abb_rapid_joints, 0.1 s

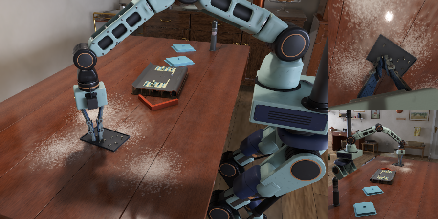R joints -20 60 15 67 -17 55 88, 590 288 23, 2 -2 -100, -77 -64 0, 10. Torso joints 310. Base. Camera 107 933 554, 30 -82 -49, -94 -34 0
MoveAbsJ [-19.9,59.8,14.7,67.1,-17.4,55.2,88.2], vmax, fine, tool0;
g_MoveTo 10.0;
Set_torso [309.6];
Set_base [0.0,0.0,0.0];

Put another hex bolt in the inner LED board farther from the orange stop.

g_MoveTo 5.0;
Set_base [0.1,0.0,0.0];
